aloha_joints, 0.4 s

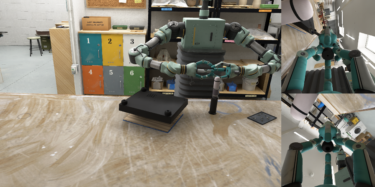R joints 54 49 -79 112 -25 33 -31, 409 -7 240, 0 100 -1, -99 -1 -17, 52, tips 0 -34 147, 30 17 146, -29 17 147. L joints 45 48 -66 113 -39 36 -80, 410 8 242, 1 -100 1, 34 1 94, 28, tips 0 21 146, 19 -13 146, -19 -12 146. Torso joints 371. Base. Camera 1805 -383 641, -93 -3 -38, -4 100 1
[0.787, 0.831, -1.158, 1.966, -0.688, 0.623, -1.391, 0.20, 0.000, 0.021, 0.146, 0.019, -0.013, 0.146, -0.019, -0.012, 0.146, 0.950, 0.861, -1.374, 1.963, -0.437, 0.579, -0.541, 0.36, 0.000, -0.034, 0.147, 0.030, 0.017, 0.146, -0.029, 0.017, 0.147, 0.371, 0.000, 0.000, 0.000]

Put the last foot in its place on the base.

[0.787, 0.831, -1.158, 1.966, -0.688, 0.623, -1.391, 0.09, -0.001, 0.007, 0.139, -0.001, -0.001, 0.135, -0.001, -0.003, 0.137, 0.950, 0.858, -1.375, 1.964, -0.436, 0.573, -0.538, 0.29, 0.000, -0.029, 0.147, 0.026, 0.015, 0.146, -0.024, 0.014, 0.147, 0.371, 0.000, 0.000, 0.000]
